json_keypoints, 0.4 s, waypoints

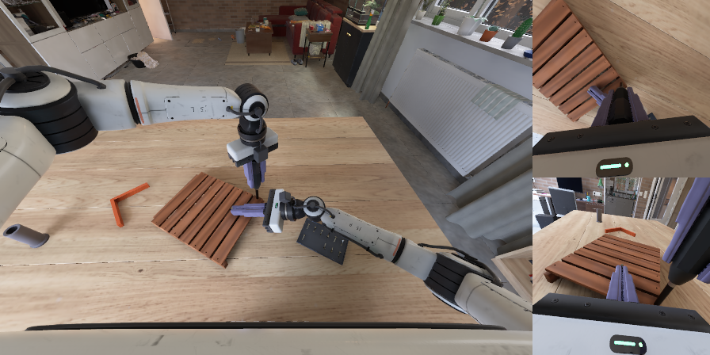R 445 102 51, 17 93 -33, 98 -18 0, 2. L 505 32 137, 0 0 -100, 57 -82 0, 29. Base. Head 0 50. Camera 145 0 580, 64 0 -77, 0 -100 0
{"right": {"points": [424.8, -9.8, 90.0, 434.7, 103.6, 50.5, 456.1, 99.6, 50.6]}, "left": {"points": [505.4, 32.4, 256.5, 519.2, 12.1, 136.5, 490.9, 52.4, 136.6]}, "base": [0.0, 0.0, 0.000], "head": [-0.001, 0.873]}

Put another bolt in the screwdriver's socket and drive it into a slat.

{"right": {"points": [424.8, -9.8, 84.3, 435.1, 102.9, 43.0, 454.9, 99.2, 43.0]}, "left": {"points": [505.9, 33.1, 252.3, 510.9, 24.6, 132.3, 499.5, 41.0, 132.4]}}
